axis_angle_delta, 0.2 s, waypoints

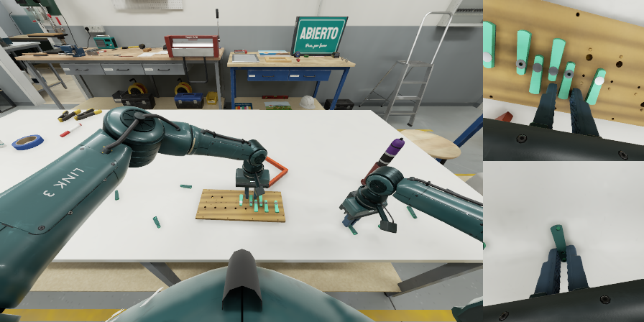R 394 -361 14, 0 0 -100, -24 97 0, 10. L 495 -35 24, 0 0 -100, 5 100 0, 19. Base. Head 0 42. Camera 113 0 542, 74 0 -67, 0 -100 0

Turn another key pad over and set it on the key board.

right position: 0.1 0.0 1.2; gripper: 0.0
left position: 0.0 -0.1 1.1; gripper: 1.9
base: 0.0 0.0 0.0
